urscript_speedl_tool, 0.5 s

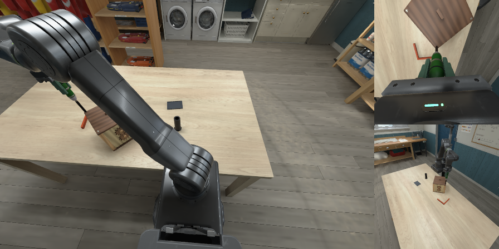R -539 399 491, 0 100 0, 14 0 -99, 30. Base. Camera 742, 0 80 59, 100 0 0

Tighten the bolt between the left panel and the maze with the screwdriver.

speedl(in_tool([0.000, 0.001, 0.006, 0.00, 0.00, 0.00]), a=5)
rq_move(223)
set_base([0.000, 0.000, 0.000])
